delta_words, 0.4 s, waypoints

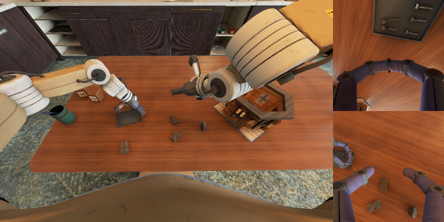R 64 314 326, -27 71 65, 92 0 39, 48, tips 0 -33 146, 0 32 146. L -135 523 366, 33 93 14, -52 5 85, 0, tips 0 7 129, 0 -6 130. Base. Head 0 55. Camera 575, 0 82 57, 100 0 0

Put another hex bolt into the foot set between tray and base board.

R left 1 up 1 cw 1 open 1t500500500i500501500 L right 30 near 5 tipnear 7 ccw 22 tipright 9t500496498i500507496 B500500500 E500500
